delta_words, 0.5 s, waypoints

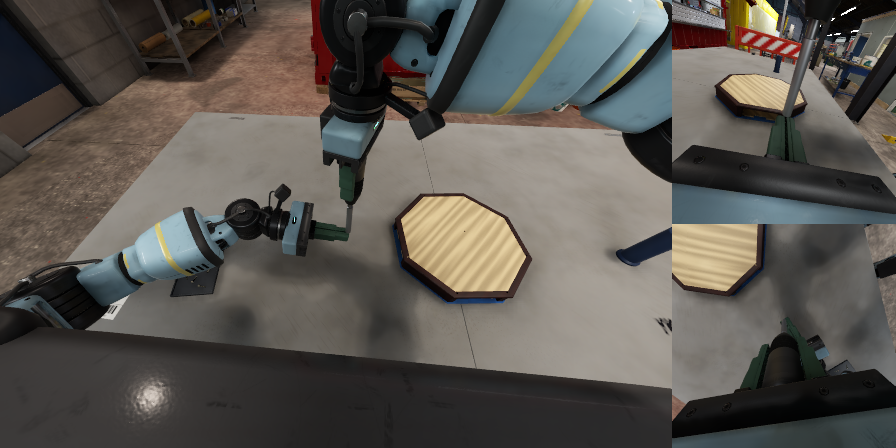R 27 257 268, 0 100 0, -39 0 -92, 36. L 16 410 269, 99 15 -8, -8 -1 -100, 1. Base. Head 5 54. Camera 523, 0 81 59, 100 0 0

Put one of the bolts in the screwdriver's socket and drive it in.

R left 1 down 1 away 1 ccw 44 close 36 L right 0 tipaway 0 close 1 B500500500
